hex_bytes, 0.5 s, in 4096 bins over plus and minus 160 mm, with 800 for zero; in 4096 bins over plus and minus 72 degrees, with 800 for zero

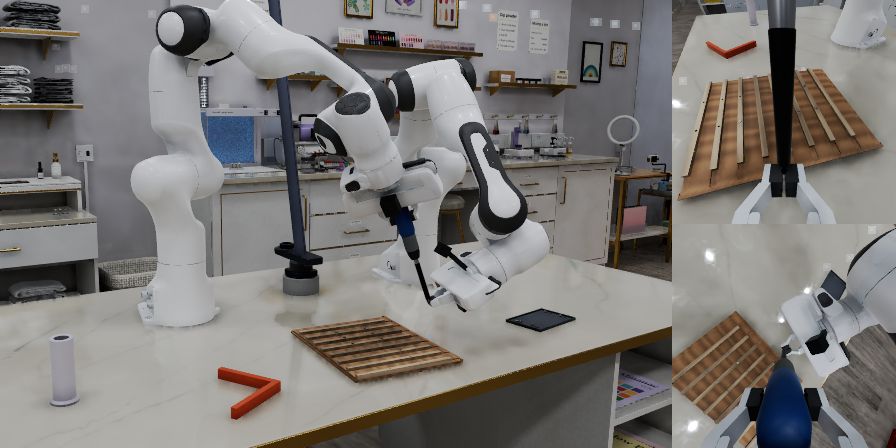R 141 231 1410, 39 82 41, 91 -29 -29, 34. L 217 417 1430, -86 46 -20, -23 0 97, 2. Camera 509, 0 17 98, 100 -1 0

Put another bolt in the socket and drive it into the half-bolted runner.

8138007B1800800800FED7FE7FD803801803804F57
